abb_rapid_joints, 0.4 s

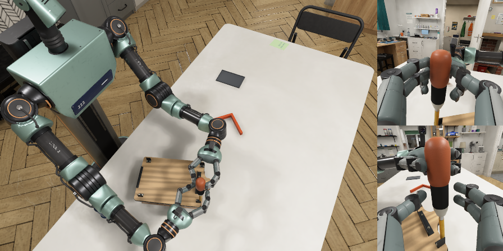R joints 50 10 35 94 -90 -5, 674 -109 213, 13 99 -4, 99 -13 1, 44, tips 0 -31 145, 12 30 147, -12 30 146. L joints 42 -11 53 82 -71 7, 673 -93 260, 22 -98 4, -98 -22 2, 27, tips 0 23 144, 12 -22 146, -12 -22 146. Torso joints 671. Base. Camera 833 -365 1088, -32 46 -83, 86 51 -5
T_ROB_R: MoveAbsJ [49.9,9.9,35.2,93.9,-90.3,-5.3], vmax, fine, tool0;
T_ROB_R: g_MoveTo 43.6;
T_ROB_R: Set_thumb [0.0,-31.0,145.3];
T_ROB_R: Set_index [11.5,29.7,146.5];
T_ROB_R: Set_middle [-11.5,29.8,146.3];
T_ROB_L: MoveAbsJ [42.4,-11.0,53.5,82.3,-70.8,6.5], vmax, fine, tool0;
T_ROB_L: g_MoveTo 27.5;
T_ROB_L: Set_thumb [0.0,22.8,144.4];
T_ROB_L: Set_index [11.5,-21.6,146.2];
T_ROB_L: Set_middle [-11.5,-22.0,146.0];
Set_torso [671.2];
Set_base [0.0,0.0,0.0];

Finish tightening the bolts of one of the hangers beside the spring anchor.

T_ROB_R: MoveAbsJ [44.8,10.3,45.2,94.7,-86.6,-0.6], vmax, fine, tool0;
T_ROB_R: g_MoveTo 43.9;
T_ROB_R: Set_thumb [0.0,-31.5,145.2];
T_ROB_R: Set_index [11.5,29.5,146.5];
T_ROB_R: Set_middle [-11.5,29.3,146.2];
T_ROB_L: MoveAbsJ [45.8,-10.3,48.4,84.2,-73.5,5.0], vmax, fine, tool0;
T_ROB_L: g_MoveTo 12.6;
T_ROB_L: Set_thumb [0.0,-9.0,129.1];
T_ROB_L: Set_index [11.5,4.9,134.8];
T_ROB_L: Set_middle [-11.5,4.3,134.9];
